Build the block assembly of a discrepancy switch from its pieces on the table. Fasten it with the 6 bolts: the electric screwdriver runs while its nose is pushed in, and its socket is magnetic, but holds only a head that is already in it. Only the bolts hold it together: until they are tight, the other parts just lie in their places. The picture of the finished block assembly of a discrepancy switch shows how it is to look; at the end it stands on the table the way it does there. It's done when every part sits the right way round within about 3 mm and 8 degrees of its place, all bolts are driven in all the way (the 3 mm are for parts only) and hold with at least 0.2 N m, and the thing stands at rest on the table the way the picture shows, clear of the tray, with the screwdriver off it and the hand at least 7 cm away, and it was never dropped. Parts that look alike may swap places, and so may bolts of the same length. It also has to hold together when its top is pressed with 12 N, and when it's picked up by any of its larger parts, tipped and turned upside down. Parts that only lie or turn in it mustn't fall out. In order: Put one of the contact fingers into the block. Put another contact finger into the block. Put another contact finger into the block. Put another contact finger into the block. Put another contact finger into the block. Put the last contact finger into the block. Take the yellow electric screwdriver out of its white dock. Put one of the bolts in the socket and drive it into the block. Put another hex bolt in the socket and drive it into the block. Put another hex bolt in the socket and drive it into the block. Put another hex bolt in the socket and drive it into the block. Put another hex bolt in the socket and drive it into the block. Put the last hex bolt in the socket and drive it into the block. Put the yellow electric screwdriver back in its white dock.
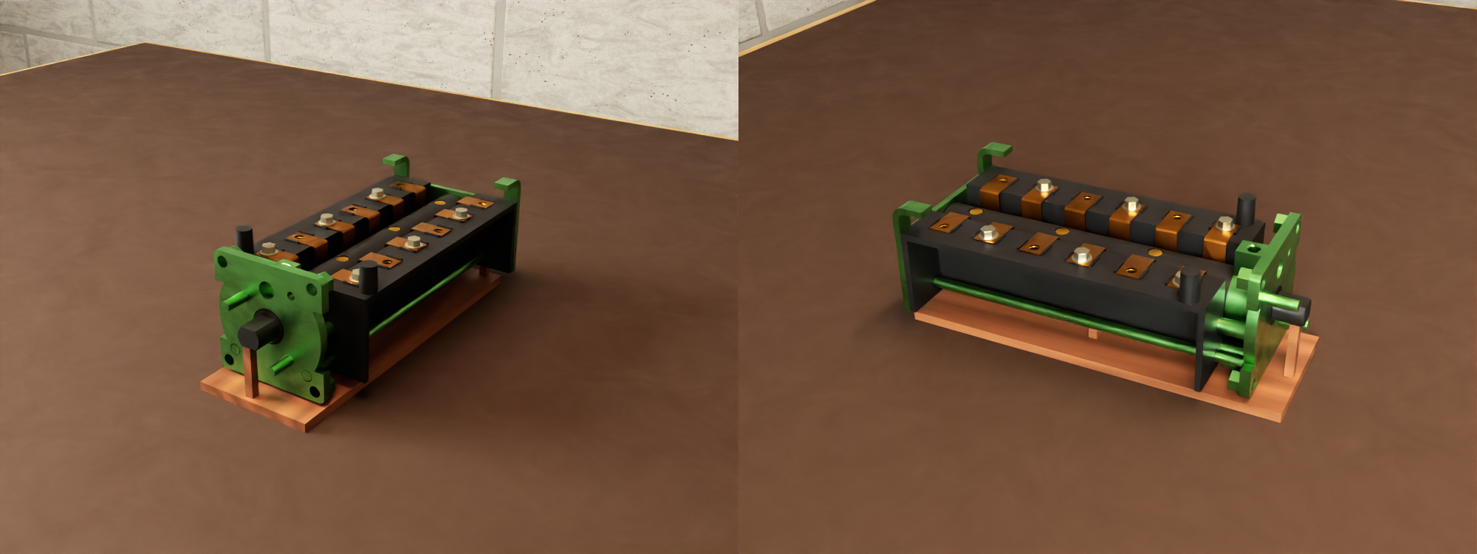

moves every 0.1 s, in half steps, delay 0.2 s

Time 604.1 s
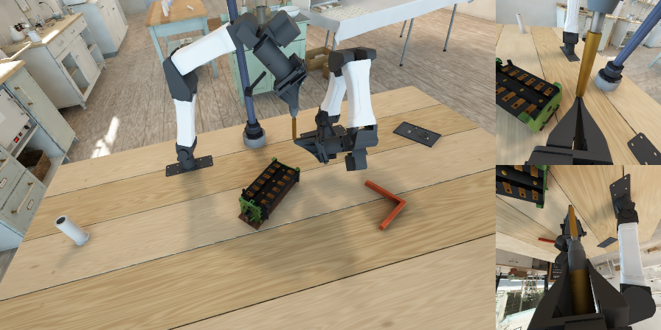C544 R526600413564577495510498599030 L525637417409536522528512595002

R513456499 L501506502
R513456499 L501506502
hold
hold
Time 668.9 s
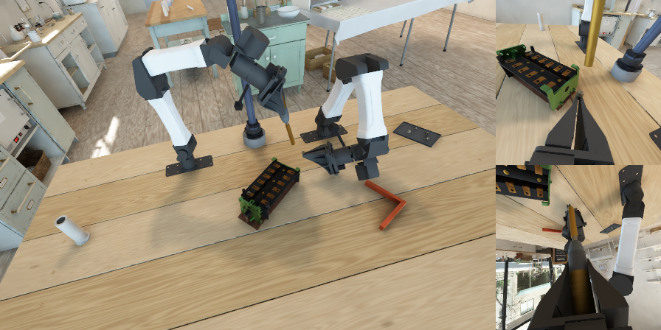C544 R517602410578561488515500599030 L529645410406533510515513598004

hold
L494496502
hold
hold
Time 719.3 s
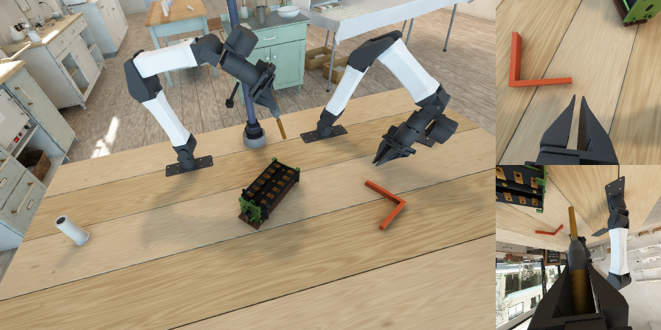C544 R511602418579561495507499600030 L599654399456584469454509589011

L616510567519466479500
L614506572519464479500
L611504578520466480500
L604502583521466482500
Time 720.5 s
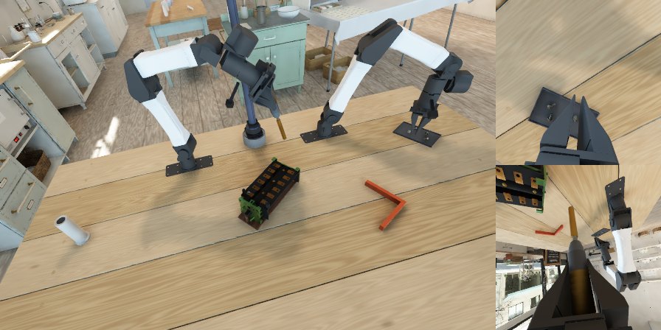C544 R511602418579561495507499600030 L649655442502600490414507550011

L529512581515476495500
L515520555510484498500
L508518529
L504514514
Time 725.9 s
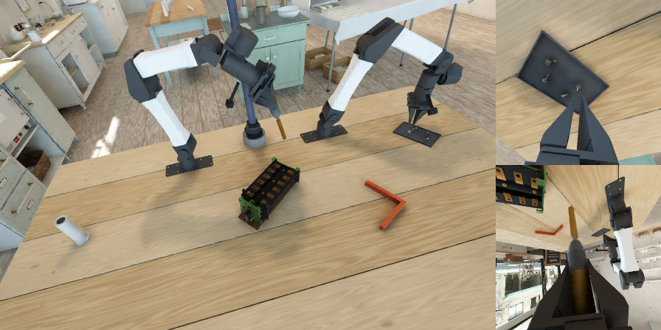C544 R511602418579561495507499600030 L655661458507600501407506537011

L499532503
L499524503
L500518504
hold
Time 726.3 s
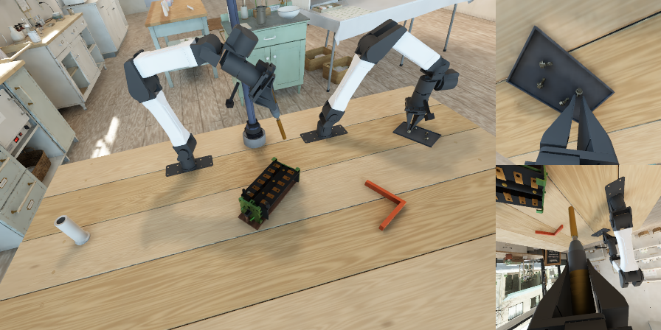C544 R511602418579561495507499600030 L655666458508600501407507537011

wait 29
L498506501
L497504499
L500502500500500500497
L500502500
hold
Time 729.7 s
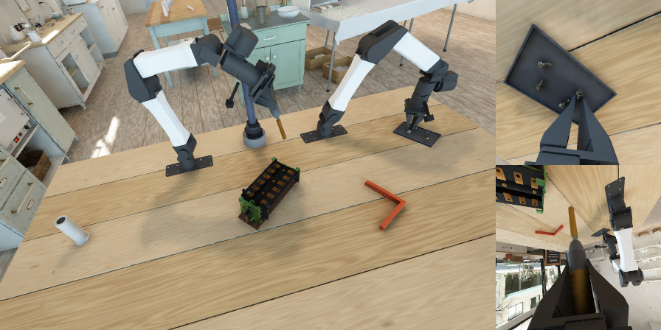C544 R511602418579561495507499600030 L655666458508600501407507537011

L496502502501500502497
hold
hold
hold
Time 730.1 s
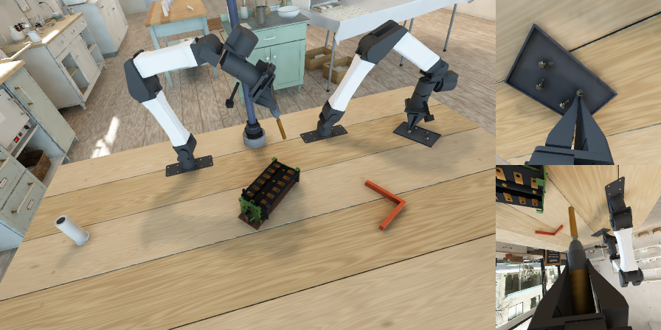C544 R511602418579561495507499600030 L655666458508600501407507537003

hold
L498502501500500500506
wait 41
L500498500500500500490
L500496500
L500488496500502500500
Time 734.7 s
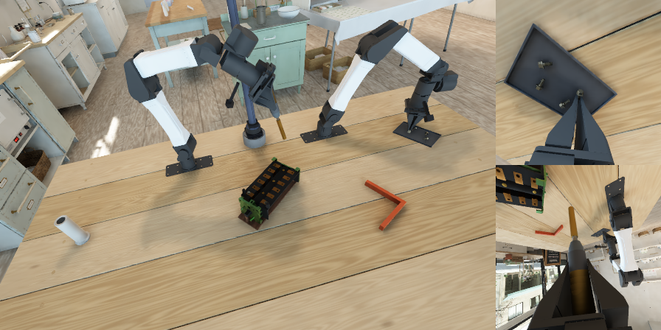C544 R511602418579561495507499600030 L655666458508600501407507536003

L499476487498504501500
L495468474496508500500
L485468450492518501500
L469476424487526506500
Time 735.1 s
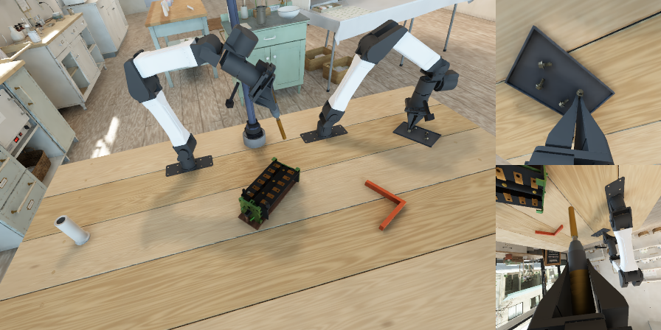C544 R511602418579561495507499600030 L655664457507600500408506538003

L453486403484534509500
L442490392481538511500
L432490390481540512500
L422490392480540515500
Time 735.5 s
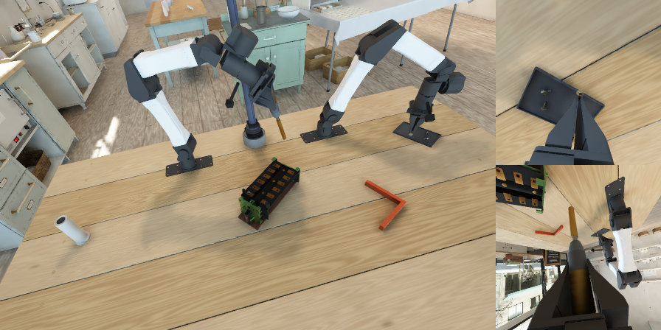C544 R511602418579561495507499600030 L648661442501600491416506553003

L418490396481540517500
L412490403481540517500
L411488410481540517500
L405488417482540519500
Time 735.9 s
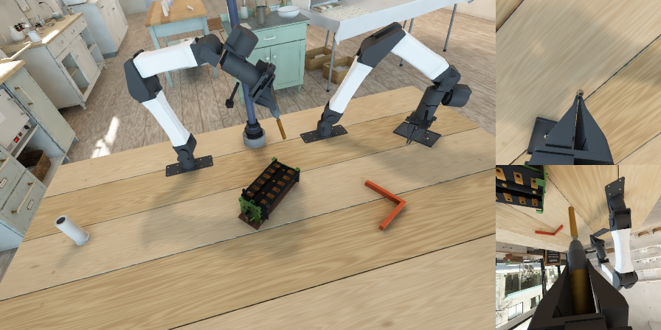C544 R511602418579561495507499600030 L634660424489598481430505571003

L396486421483542521500
L387486427484542522500
L382486434484542522500
L379486442484540524500
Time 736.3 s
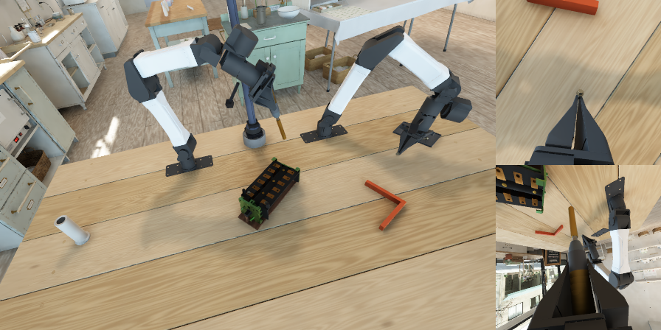C544 R511602418579561495507499600030 L617658411472593476448506585003

L377486449487540525500
L376486456488540527500
L372484466489540529500
L370486476491540530500
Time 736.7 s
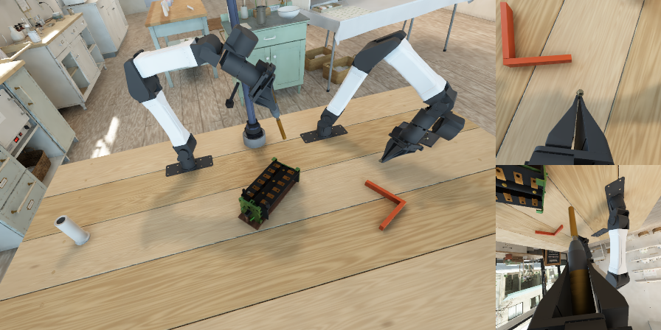C544 R511602418579561495507499600030 L597656401454586478468508595003

L366486484494538531500
L367488490495538533500
L367486501497538532500
R513466499 L370484513499538533500
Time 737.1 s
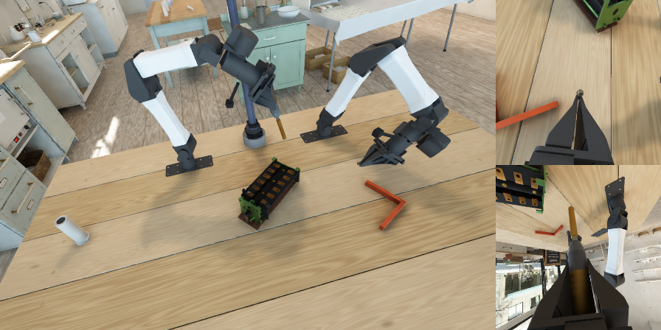C544 R511602418579561495507499600030 L575654397436575486489509599003

L370480522499538533500
L375480533502538534500
L377482543504536533500
L379484553508536534500
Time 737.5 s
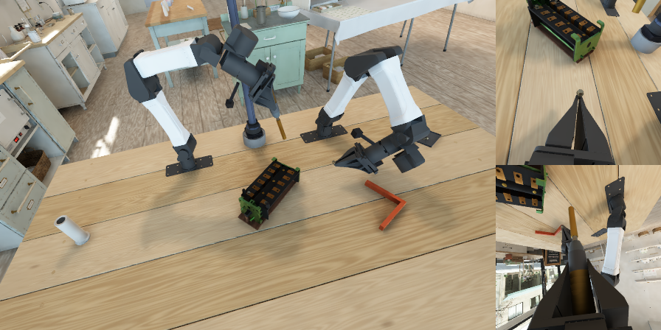C544 R511602418579561495507499600030 L553651400421562501509510599003

L384482564510534533500
L389480570512534532500
L395480574515532530500
L408482569513526525500
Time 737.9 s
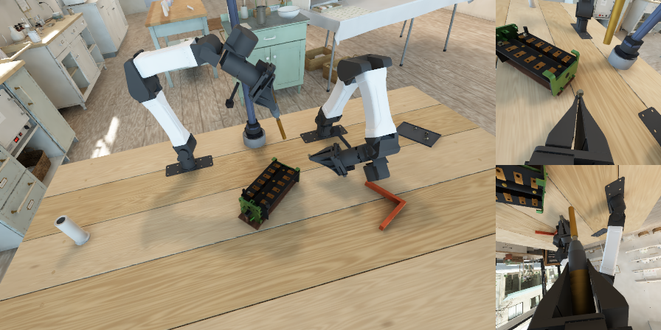C544 R511602418579561495507499600030 L533648409413545521528509596003

L425482559511520519500
L449484542
L470488526502508506500
L484492513
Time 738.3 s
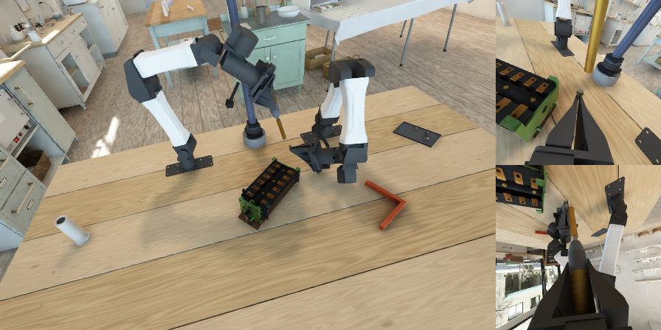C544 R511602418579561495507499600030 L519645419412533534538507592003

hold
hold
hold
hold
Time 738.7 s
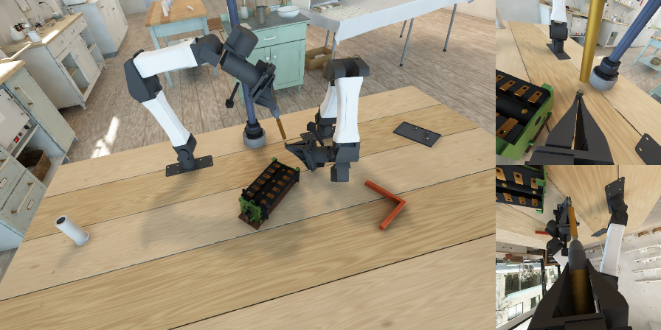C544 R511602418579561495507499600030 L518645421412532536540507591003

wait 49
L498496501
R514466496 L499490503501500502500
R514466496498500486500 L497484503
L495476504499500503500
L496474502497500503500
R514466498 L497478499
L499484498
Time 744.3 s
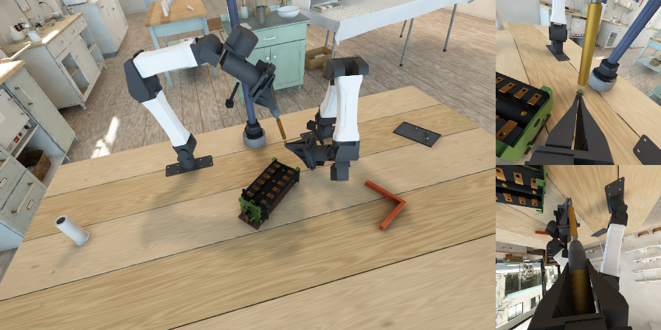C544 R511602418579561495507499600030 L517642421412532536540507591003

L499488498496500502500
L498488501
L498488501494500502500
L497486499
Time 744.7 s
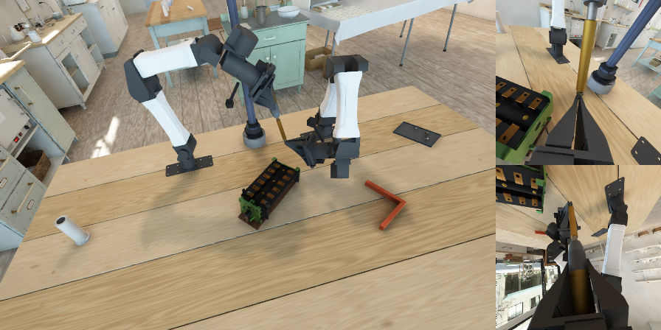C544 R511602418579561495507499600030 L517640421412531536540508591003

R514466498 L497484499494498502500
R516464497497500484500 L497482499
R519462494 L498480501495498504500
R522464495497500484500 L496480502
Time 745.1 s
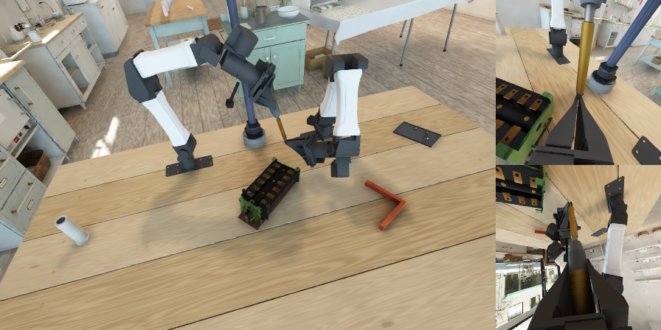C544 R511602418579561495507499600030 L517639421412532535540512591003

hold
hold
hold
R522468495497500484500
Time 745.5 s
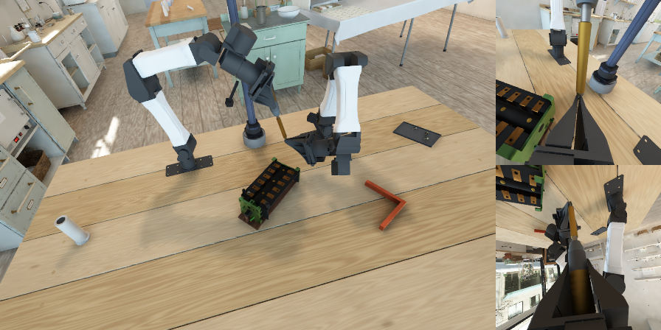C544 R511601418580560495507499600030 L517638421412533534540514591003

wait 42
L497486499
R522474495498500490500 L497486497504496505500
R524478496498500494500
R531480495498500501500 L495484498505496507500
R534484492499500507500 L494482496
R535488491500500511500 L494480496507494506500
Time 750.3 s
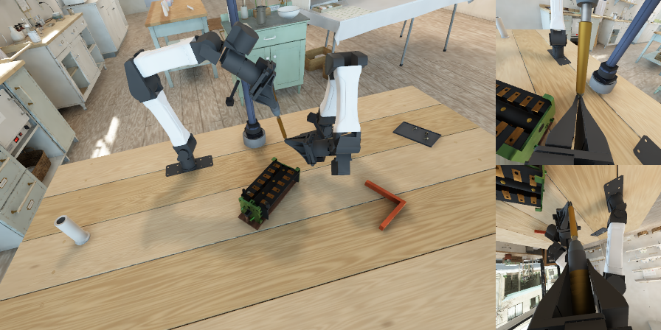C544 R512601418578562496506499600030 L517638421412533534540514591003

R536492493500500515500 L496480495
R533496495500500515500 L495478493508494508500
R527502492500500515500 L493474494508494508500
R517512493499500513500 L492468492508492509500
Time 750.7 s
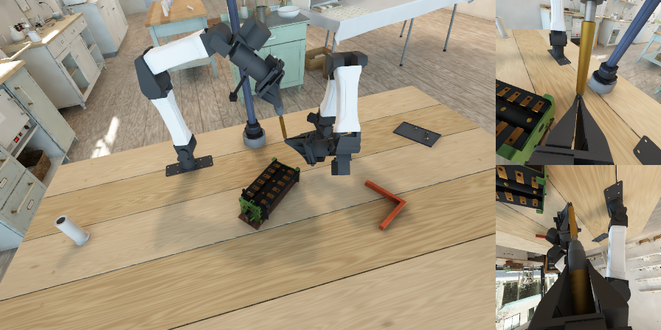C544 R515600417571571496506499600030 L517638421412533534540514591003

R508522492498500516500 L493462488512490512500
R498532496499500518500 L493456488513488514500
R489546494499502522500 L490450487515486515500
R477560493499502529500 L488440483519484518500
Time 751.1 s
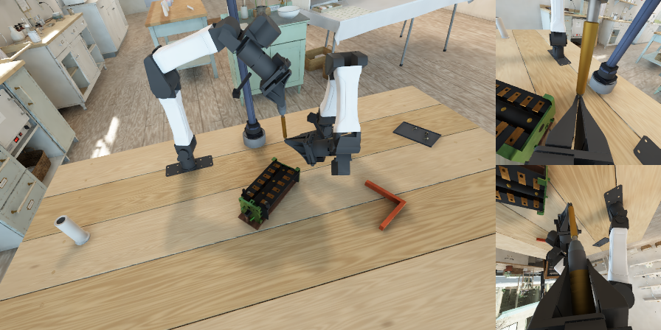C544 R517600417567574497506499600030 L517638421411532533539514591003

R471568493500502535500 L489434481520480522500
R474566496501502532500 L488436483520482520500
R481554495500502526500 L490446487518486516500
R497526499500500515500 L496468491511490510500
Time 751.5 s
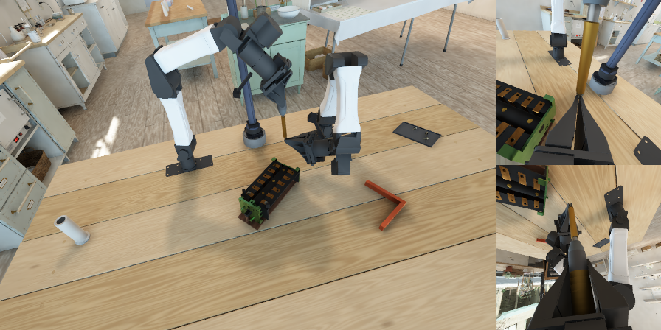C544 R517600417566575496506499600030 L517637421411531533539513591003

R513500499501500506500 L499486498506496504500
R516488497501500502500 L500494500503498501500
R515478500501500497500 L501500502500500500500
R516468502499500492500 L499502503498502501500
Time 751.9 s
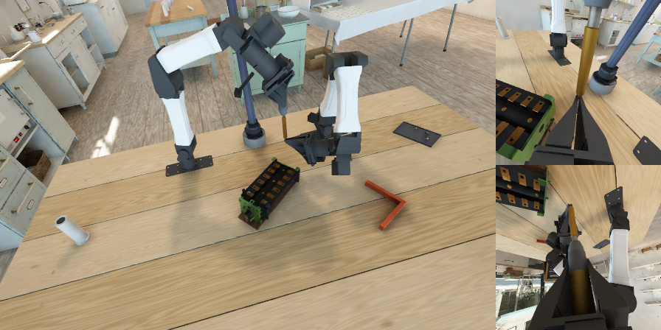C544 R518601417565576497506498600030 L518638421412533533539513591003

R514462498499500487500 L499502503498502501500
R515460500499500483500 L501504502497502499500
R514458503
L500506500
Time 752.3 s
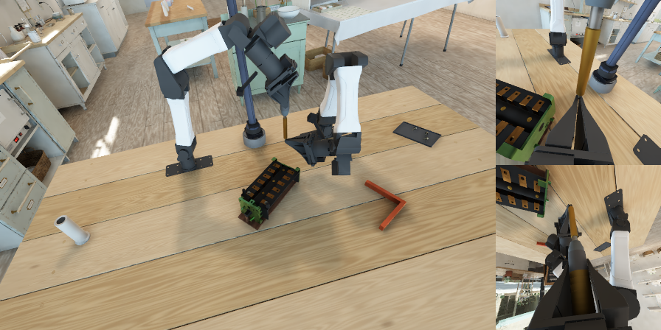C544 R519601417562578498506498600030 L518638421412533534540513591003

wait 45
L503506501497502499514
L500504500499500498513
L498500501500500500500
hold
R515462500
R515470500498500486500
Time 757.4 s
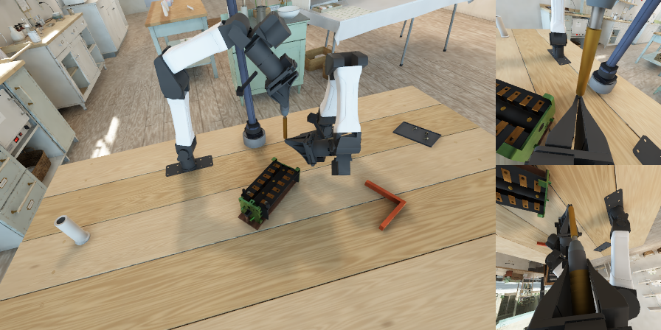C544 R519600417562578498506498600030 L517638421412533534540513591015

R513478501498498490500
R511474495498500490500
R509472492498502490500
R503468477498506490500
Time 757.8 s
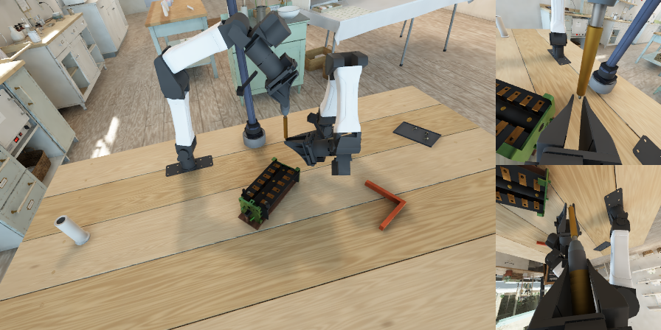C544 R519600417563578498506498600030 L517638421412533534540513591016

R493468455498512490500
R480474428497522488500 L500500500
R464484413497528488500
R447494403496532486500
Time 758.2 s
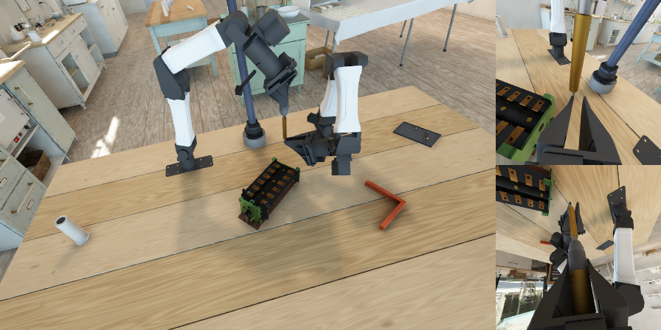C544 R517599411562578494512499599030 L518638421412533534540513591016

R436502399494534487500
R428508400494536487500
R427512407493534488500
R433518420493530490500
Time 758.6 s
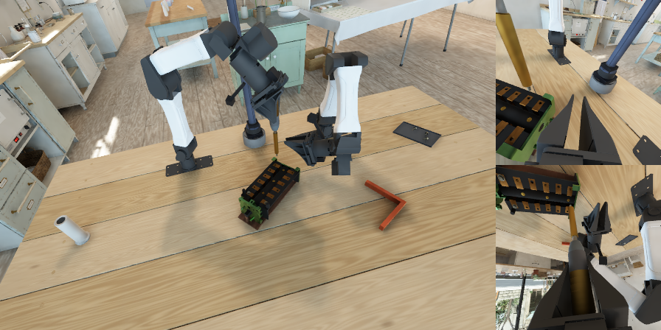C544 R506603395560577481531499595030 L518638421412533534540513591016

R444520437493526490500
R465516459493518490500
R483508475
R498496486
